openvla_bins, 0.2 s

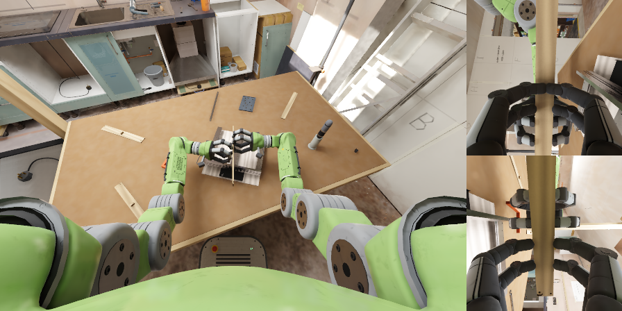R -9 -62 748, -100 1 1, -2 -53 -85, 25, tips 18 -21 130, 18 20 130, -18 20 130, -18 -21 130. L -1 -6 713, 98 16 -10, 0 53 85, 0, tips 18 8 130, 18 -3 130, -18 -19 130, -18 20 130. Base. Head 0 58. Camera 1531, 0 -53 -85

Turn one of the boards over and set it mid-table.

128 128 128 128 128 128 21 128 128 128 128 128 129 128 128 128 128 129 127 128 128 128 128 128 128 0 128 129 128 128 126 129 128 128 128 128 128 128 128 128 128 128 128
